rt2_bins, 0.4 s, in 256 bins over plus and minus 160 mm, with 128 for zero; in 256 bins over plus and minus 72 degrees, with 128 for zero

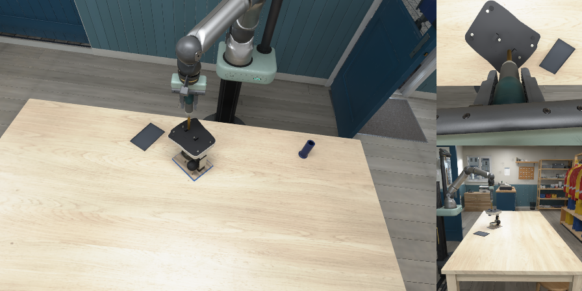R 585 -193 1125, 1 0 -100, 6 -100 0, 34. Base. Camera 1214 -108 1788, -57 4 -82, -7 99 9

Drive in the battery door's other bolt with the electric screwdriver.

0 107 108 121 128 129 128 199 128 128 128
